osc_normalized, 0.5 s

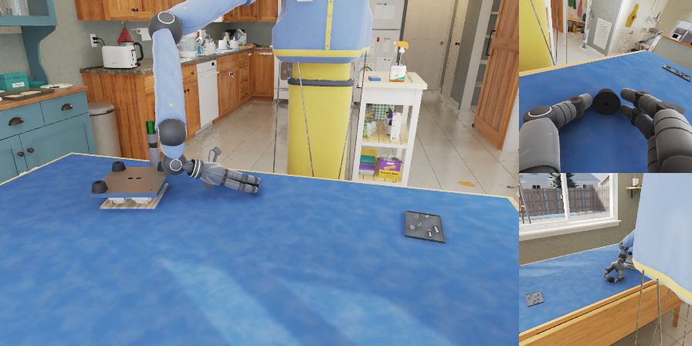R 706 -128 23, -50 78 -38, 77 60 23, 47, tips 0 -34 175, 15 35 178, -15 35 178. Base. Camera 1792 206 522, -89 -25 -38, -27 96 0

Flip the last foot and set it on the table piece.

[-0.006, 0.004, 0.031, -0.401, -0.191, -0.080, 0.19, 0.000, -0.033, -0.001, 0.000, 0.012, 0.000, 0.000, 0.011, 0.000, 0.000, 0.000, 0.000]
